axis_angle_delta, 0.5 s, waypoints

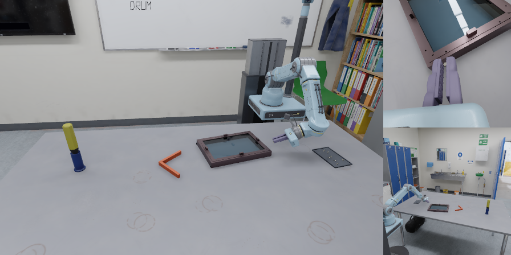R 640 -245 828, -17 -89 -42, -98 19 -1, 6. Base. Camera 1537 -765 1414, -87 11 -48, 12 99 0

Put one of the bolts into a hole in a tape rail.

position: 0.0 -0.4 0.1; rotation: -0.39 0.83 0.40 1.5; gripper: 0.0
base: 0.0 0.0 0.0
